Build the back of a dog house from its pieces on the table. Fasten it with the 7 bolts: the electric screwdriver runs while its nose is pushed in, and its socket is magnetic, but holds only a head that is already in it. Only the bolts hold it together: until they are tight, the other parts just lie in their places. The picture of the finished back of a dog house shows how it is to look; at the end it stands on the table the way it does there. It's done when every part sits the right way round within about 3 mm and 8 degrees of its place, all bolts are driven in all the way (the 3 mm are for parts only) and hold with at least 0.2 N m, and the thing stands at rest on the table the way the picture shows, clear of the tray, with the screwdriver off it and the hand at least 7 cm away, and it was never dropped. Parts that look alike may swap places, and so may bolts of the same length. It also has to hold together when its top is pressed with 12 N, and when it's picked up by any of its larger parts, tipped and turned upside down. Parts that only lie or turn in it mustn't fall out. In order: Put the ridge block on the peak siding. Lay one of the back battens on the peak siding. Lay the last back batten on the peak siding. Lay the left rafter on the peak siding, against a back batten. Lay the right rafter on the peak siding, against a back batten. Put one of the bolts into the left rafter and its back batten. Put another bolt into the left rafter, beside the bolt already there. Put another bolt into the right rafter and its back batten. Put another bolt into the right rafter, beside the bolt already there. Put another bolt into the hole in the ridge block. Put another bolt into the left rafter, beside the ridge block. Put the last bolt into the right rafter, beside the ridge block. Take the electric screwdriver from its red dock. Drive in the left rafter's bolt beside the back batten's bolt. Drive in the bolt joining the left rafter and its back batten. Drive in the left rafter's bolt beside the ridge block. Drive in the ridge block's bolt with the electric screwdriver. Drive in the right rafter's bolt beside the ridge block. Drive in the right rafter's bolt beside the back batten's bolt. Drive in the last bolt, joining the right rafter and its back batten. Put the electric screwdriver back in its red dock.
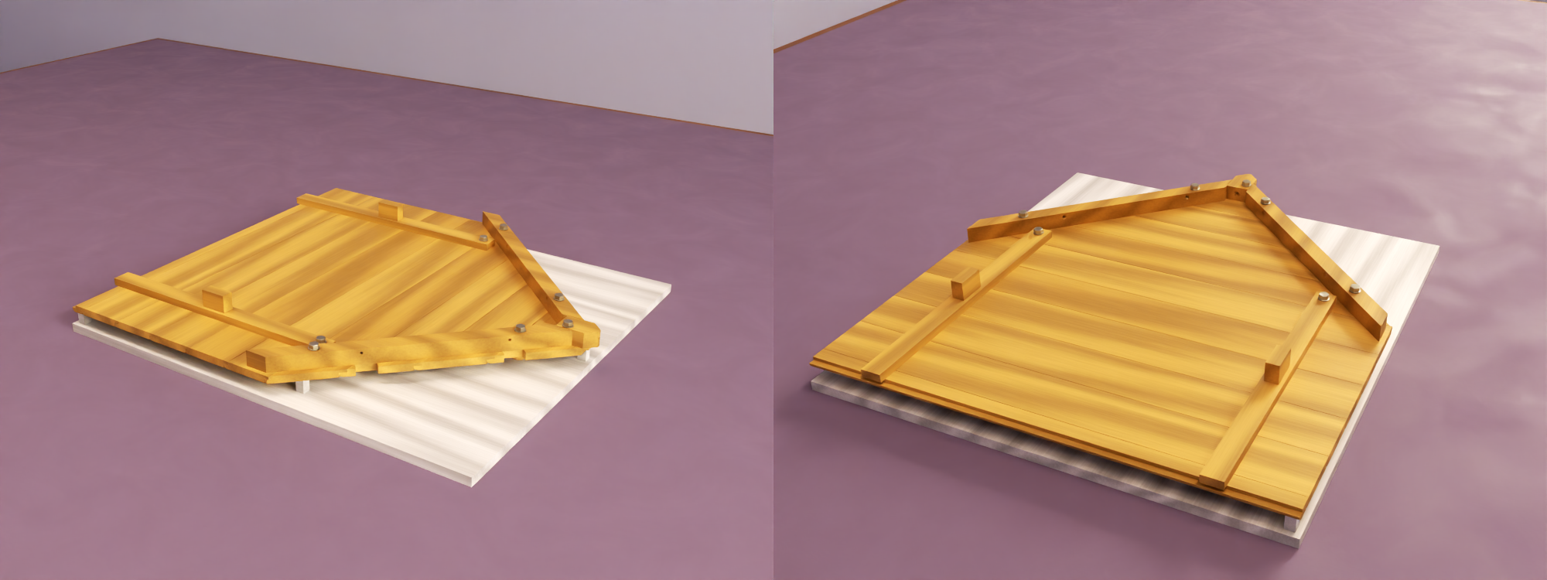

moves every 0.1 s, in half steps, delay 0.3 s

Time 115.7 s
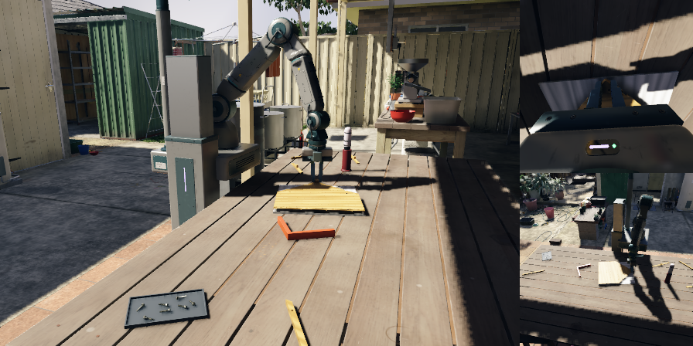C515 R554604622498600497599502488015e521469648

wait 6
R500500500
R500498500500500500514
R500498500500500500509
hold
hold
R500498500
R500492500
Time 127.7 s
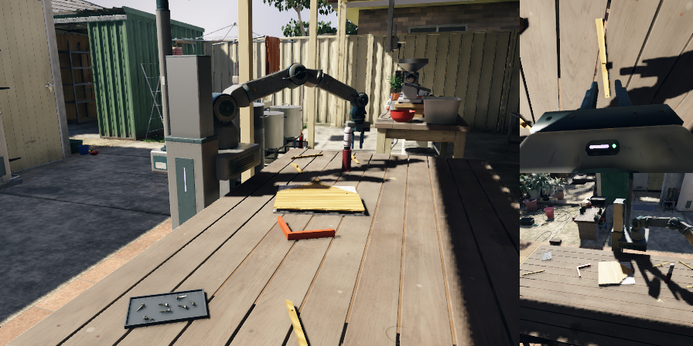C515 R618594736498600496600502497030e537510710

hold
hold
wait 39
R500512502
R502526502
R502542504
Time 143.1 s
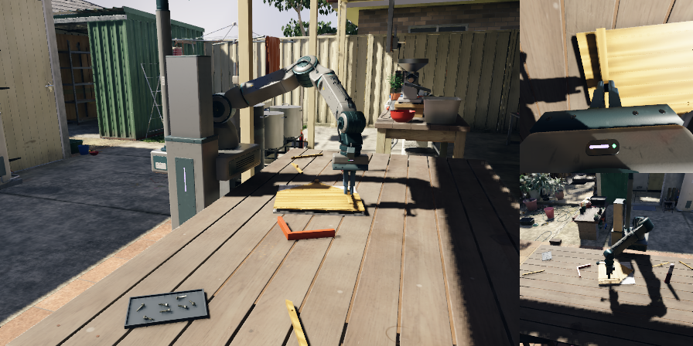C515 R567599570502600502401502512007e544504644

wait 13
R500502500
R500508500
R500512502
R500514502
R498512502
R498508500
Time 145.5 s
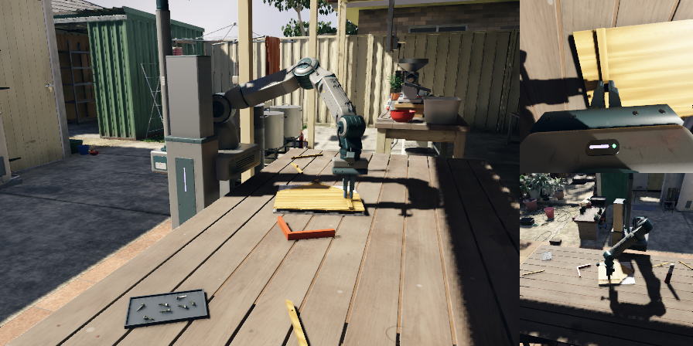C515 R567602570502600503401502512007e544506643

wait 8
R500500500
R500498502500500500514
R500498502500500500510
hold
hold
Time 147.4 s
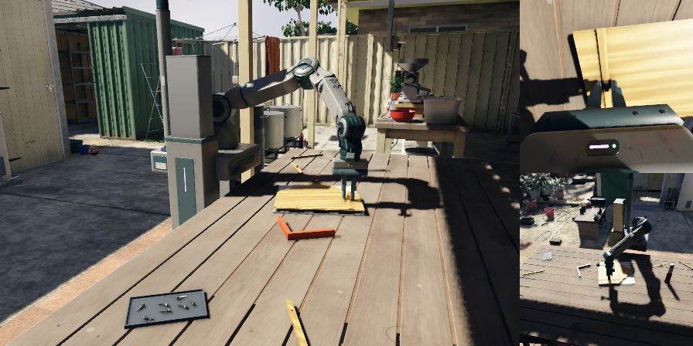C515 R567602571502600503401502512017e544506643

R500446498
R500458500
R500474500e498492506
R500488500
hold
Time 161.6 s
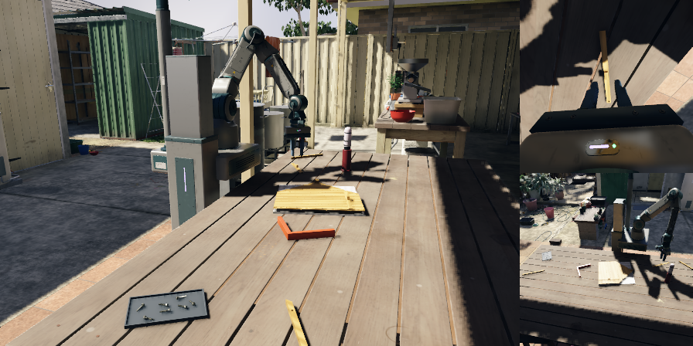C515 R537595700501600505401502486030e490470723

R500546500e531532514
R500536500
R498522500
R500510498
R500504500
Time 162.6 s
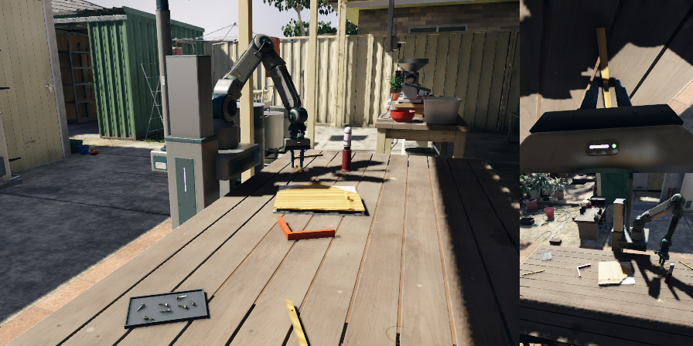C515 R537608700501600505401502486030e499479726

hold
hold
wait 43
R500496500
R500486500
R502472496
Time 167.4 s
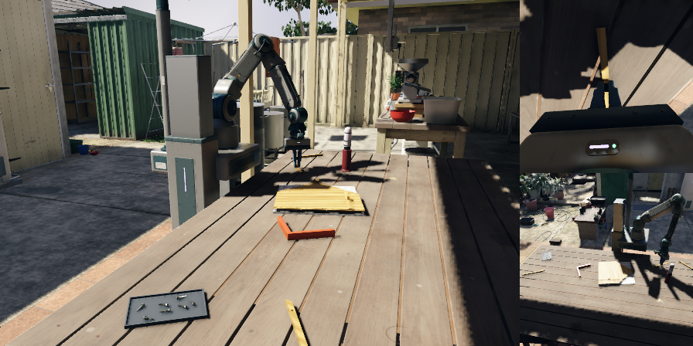C515 R537608700501600505401502486007e499479726

R509456483500502500500
R520450466500504500500
R534464443500506500500
R545482425500506500500
R550492414500508500500
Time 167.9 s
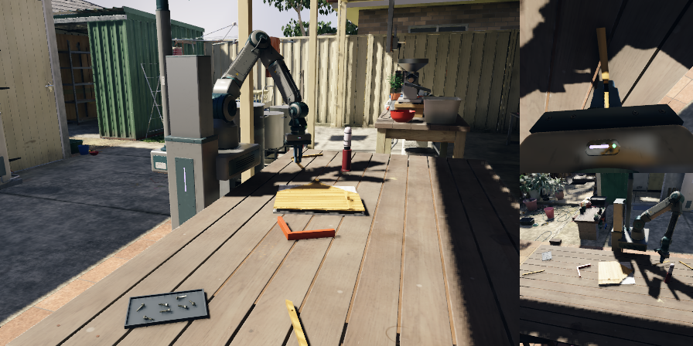C515 R538601698502600505401502486007e496475724

R548494412500508500500
R542494411500508500500
R533494407500508500500e553514462
R519494402500506500500
R507494401498506500500
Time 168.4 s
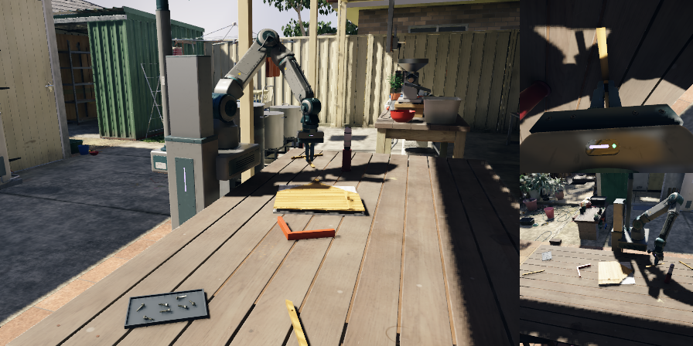C515 R549597677502600505400502493007e507474715

R497494402498506500500
R487494403500506500500
R479494403500506500500
R475494404500506500500e528500442
R471494406500506500500
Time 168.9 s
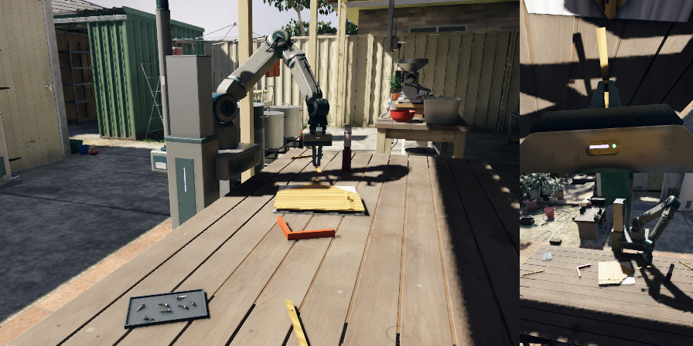C515 R552595651502600504400502499007e519476702

R465494406
R459494407500504500500
R457494409500504500500e517504437
R455494411498504500500
R453494411498504500500
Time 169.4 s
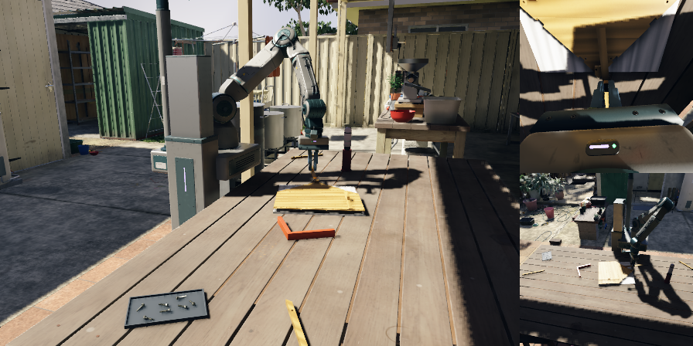C515 R544594626502600505400502503007e526476685

R453494411500506500500
R455494411
R456494413500504502500
R456494413e509516433
R456496413498504500500
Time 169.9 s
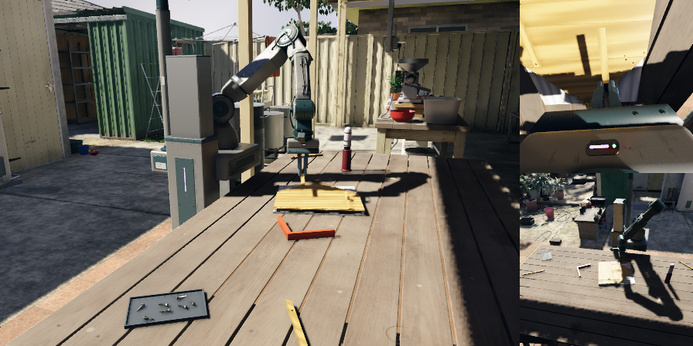C515 R532592602502600505400502508007e529476667

R460504421500504500500
R468524440500504500500
R479538461
R491538483
R498526494
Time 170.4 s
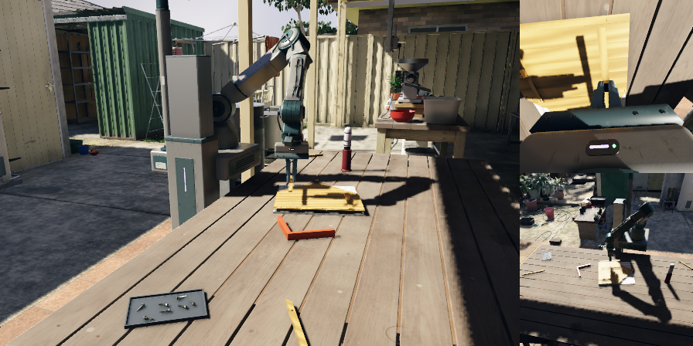C515 R520592580502600505401501511007e531480647

R500514500
hold
R500500502
hold
hold
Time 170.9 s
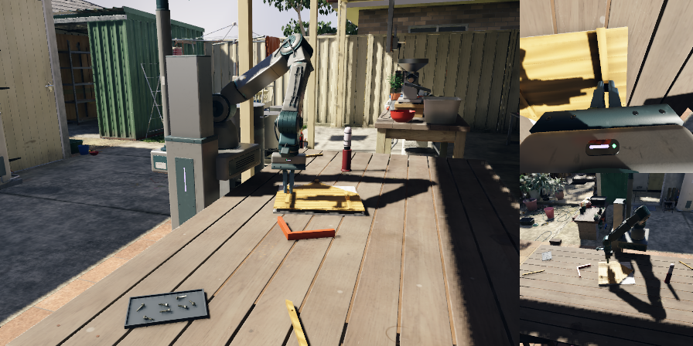C515 R518599576502600505401501512007e532485640

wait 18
R500504500
R500508500
R500510500
R500512500
R500510500
R500506498
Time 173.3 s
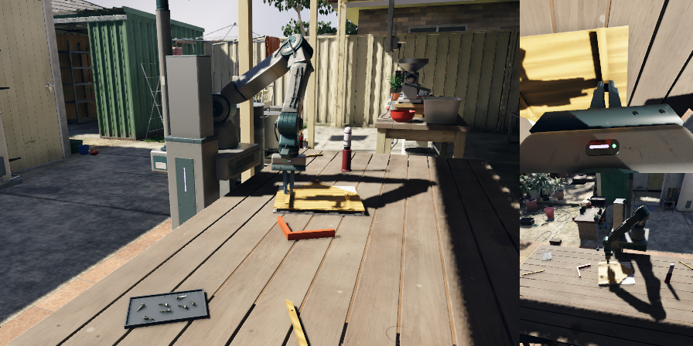C515 R518600576502600505401501512007e533486639

R498506500
R498508500
R500506500
R500506500
R500506500498500500500
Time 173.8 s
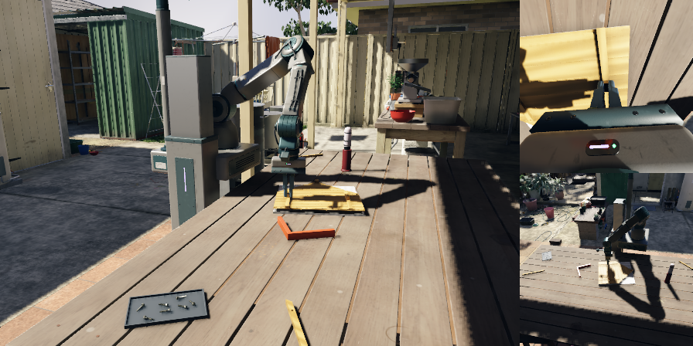C515 R518603576502600505401501512007e533487638

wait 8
R500502502
R500500502500500500514
R500500500500500500510
R500500500
hold
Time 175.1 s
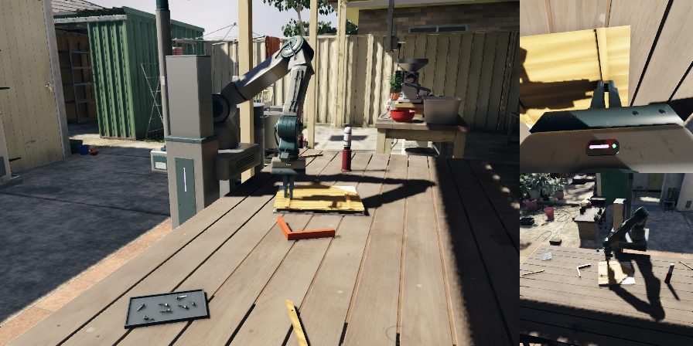C515 R518603576502600504401502512007e533487638

R500496500
R500490500e503498508
R500480500
R500472502
R500462500
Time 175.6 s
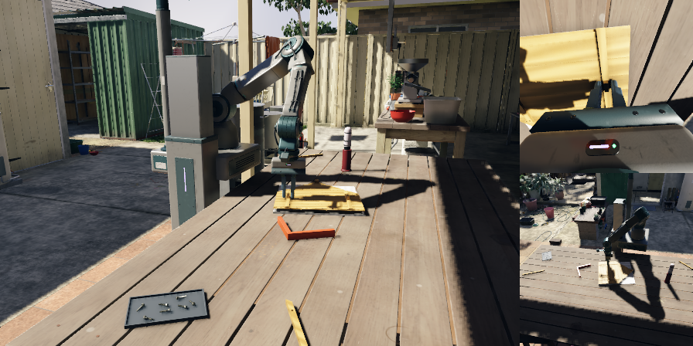C515 R518603576502600504401502512017e533487638

R500450500
R500444500
R498458500
R500476500
R500490498
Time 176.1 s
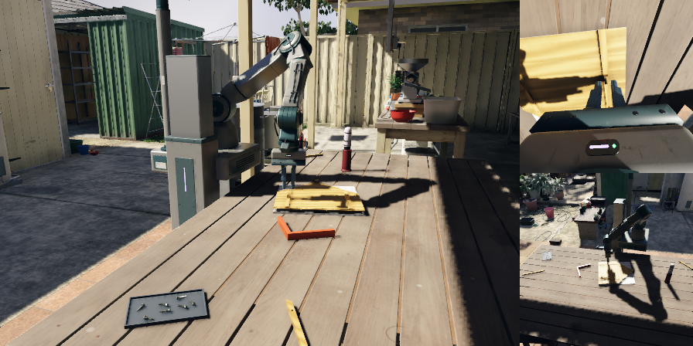C515 R518594576502600504401502512017e531482642

R500496500
hold
hold
hold
hold
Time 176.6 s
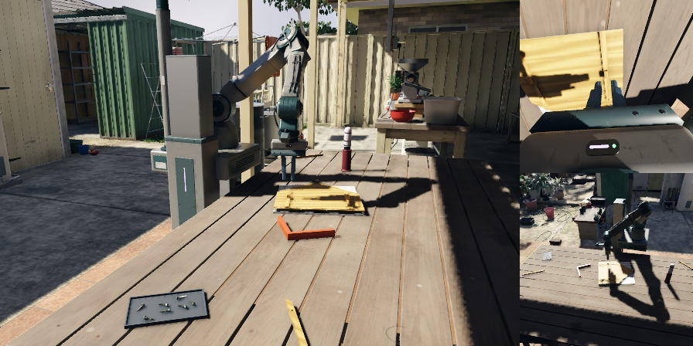C515 R518588576502600504401502512017e529479645

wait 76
R500500502500500500513
R505500510500498500500
R512500521500494500500
R521502545500488500500
R531504568500482500500e498486556
R538504585500478500500
R541502591500476500500
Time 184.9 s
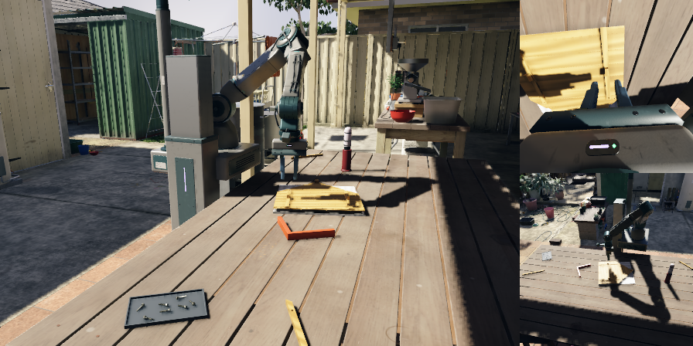C515 R519588578502600504401502510030e529478646

R543502593500476500500
R543502595500474500500
R543502597500474500500
R541502595500474500500e483490567
R541504595502474500500
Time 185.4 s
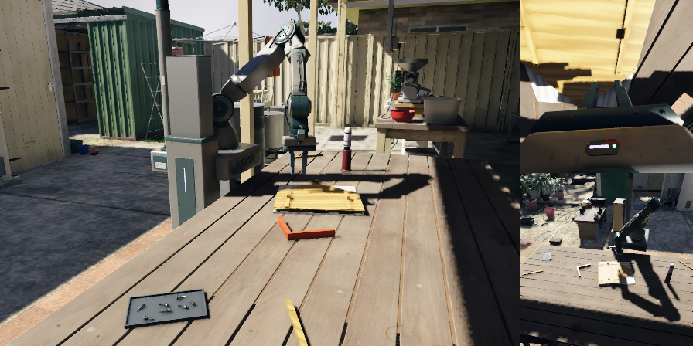C515 R529589599501600504400502490030e527473663

R539506597502474500500
R537504596500474500500
R535502596500474500500
R535502598500472500500
R535504598502470498500e478500554
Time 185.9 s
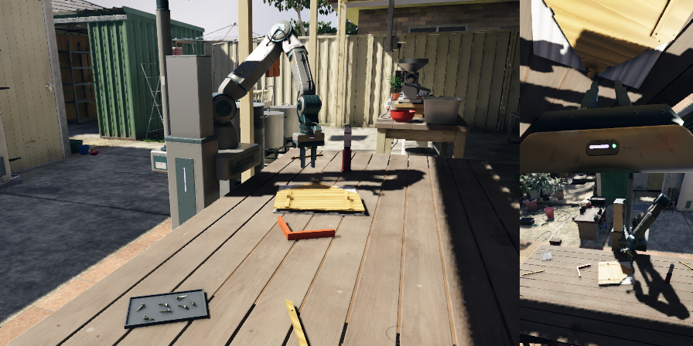C515 R540590624500600505406502466030e522470680

R533504600502470498500
R531504600500470500500
R529502598500470500500
R527504598500470500500
R525502600500468500500
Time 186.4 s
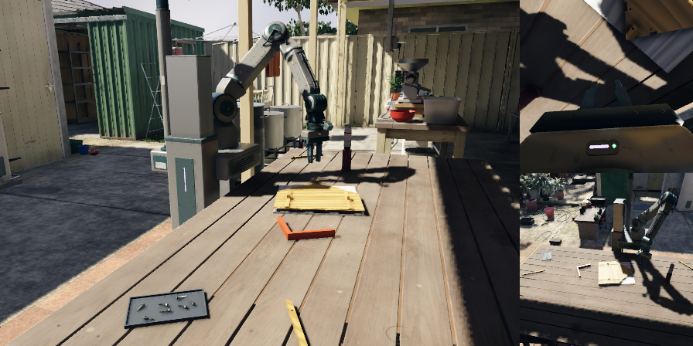C515 R550591650499600505418502443030e515469695

R522502603502466500500
R520502603502466500500
R517504601500466500500e479514544
R516506603500466500500
R512506605500464500500
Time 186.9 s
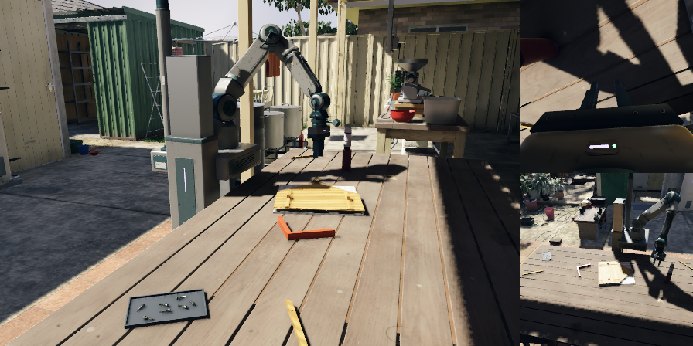C515 R558591676498600504438502421030e509470707

R508504604500462500500
R504504604502460500500
R502502604502460500500
R497502602500460500500e479518536
R492504605500458498500
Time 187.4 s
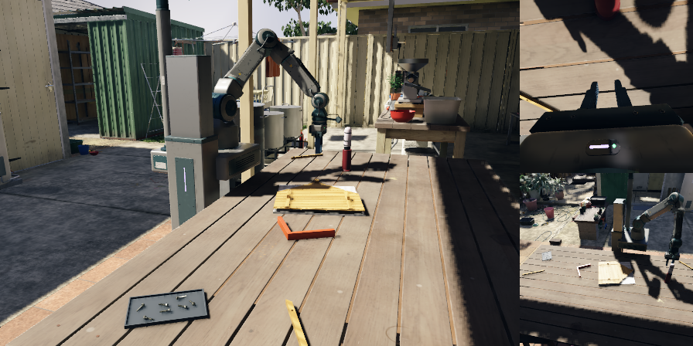C515 R562593703496600503467501406030e504474718

R487506603502456498500
R483506601502456500500
R479506598500456500500
R476504590500460500500
R479502576500466500500
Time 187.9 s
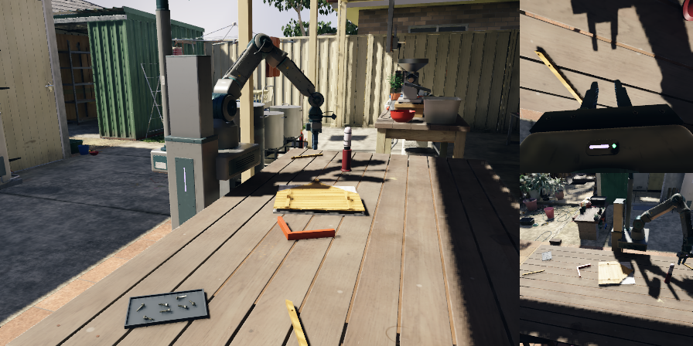C515 R562593730496600502506502400030e498478727

R486502553500476500500
R492502533502484500500
R497500514
hold
R500500500500500500500
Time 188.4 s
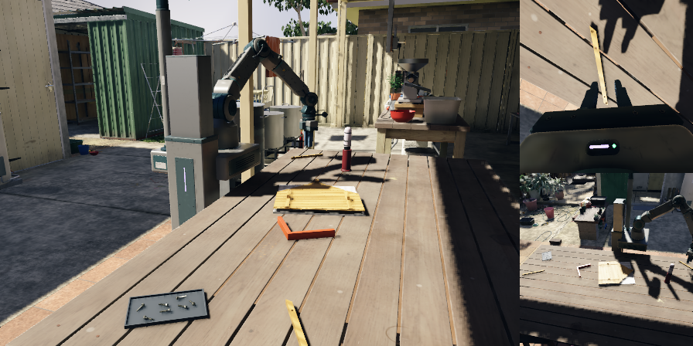C515 R559595752495600500538502408030e495482733

hold
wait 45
R500500500498500500500
R502506498494500496500
R504516496487500493500
R504530494477500490500
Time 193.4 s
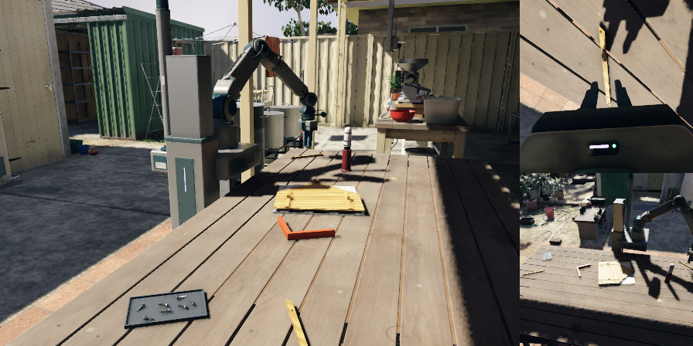C515 R558595753495600500541502409030e495483733

R505538492471500488500e466560555
R505536492475500488500
R504530494481500491500
R502522496490500495500
R500518498
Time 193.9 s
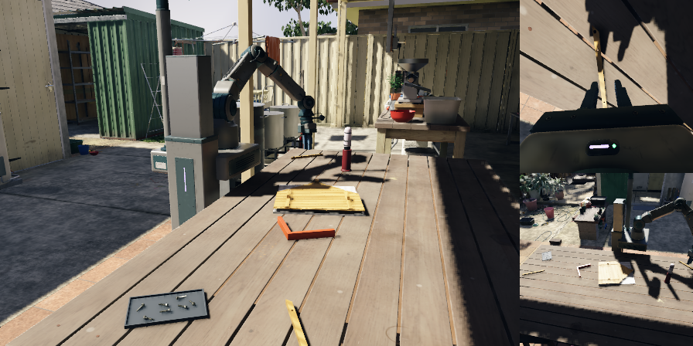C515 R559600752502599485541486410030e490491741

R500510500
R500506500
hold
hold
R498504502
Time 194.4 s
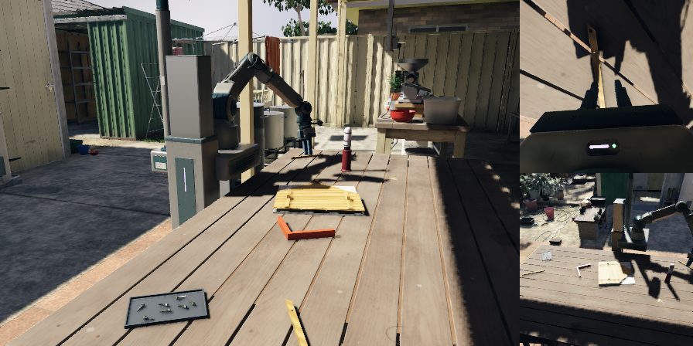C515 R559605752506597476540476412030e488498746

R496504506
R495504508
R495506508
R497510508
R496508506
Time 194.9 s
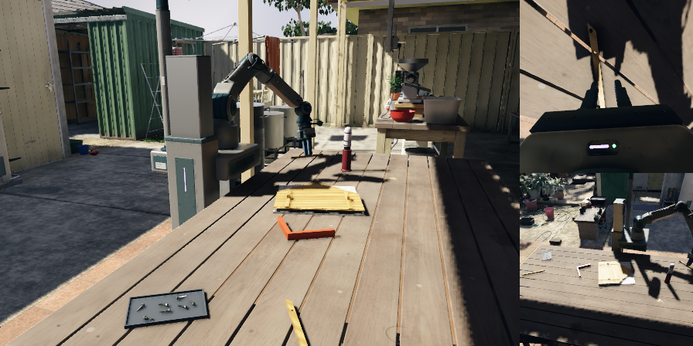C515 R559605752506597477540476412029e487498746

R496498506
R496484506
R500472502
R502466496
R503468490
